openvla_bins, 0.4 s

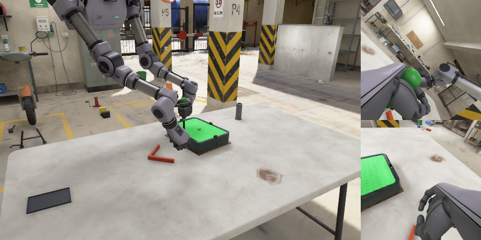R -12 115 1196, -20 65 73, 90 42 -12, 1, tips 16 35 108, 22 58 110, 5 44 74, -11 40 66, -27 38 59. L -27 -59 1271, -73 26 -63, -68 -26 68, 0, tips 15 -22 123, 19 -28 114, 5 -43 76, -11 -39 74, -26 -36 72. Base. Camera 641, -1 -93 -37

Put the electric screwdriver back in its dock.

128 128 128 128 128 128 3 128 128 128 128 128 128 128 128 128 128 128 128 128 128 128 128 128 128 128 128 128 0 128 128 128 128 128 128 128 128 128 128 128 128 128 128 128 128 128 128
